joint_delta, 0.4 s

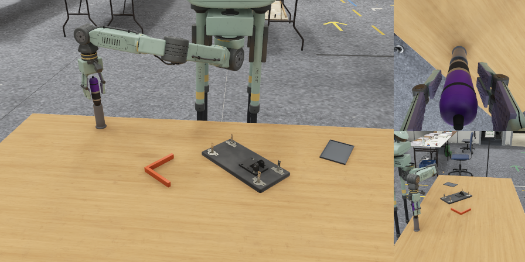R joints 29 109 91 74 -109 -94 31, 448 -553 168, -2 -1 -100, 70 -71 -1, 58. Torso joints 601. Base. Camera 1823 19 788, -86 -9 -50, -10 100 -1

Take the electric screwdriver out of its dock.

R501496504504504500492500
